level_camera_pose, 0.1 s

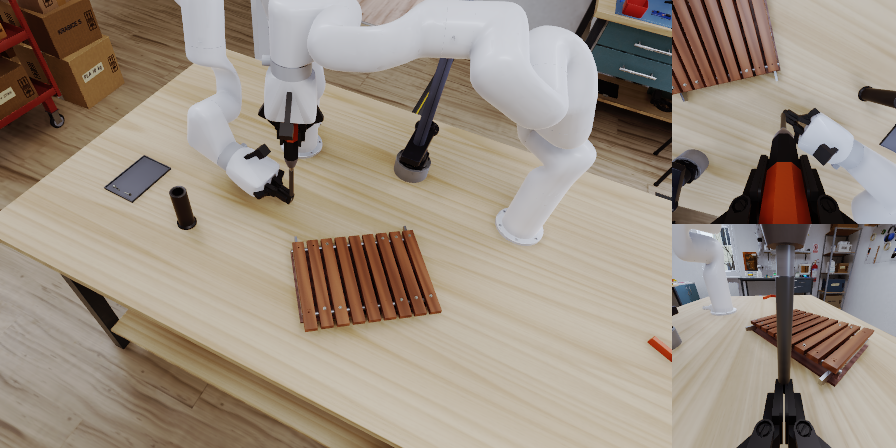R -68 809 736, 83 22 -51, -52 0 -85, 2. L -49 604 723, -1 100 2, -100 -1 3, 30. Camera 887, 6 78 62, 100 -8 0
R483702434583522449448500415002 L488651431499600502400499503030

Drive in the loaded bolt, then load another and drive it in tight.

R483702434583522449448500415000 L488651431499600502400499503000
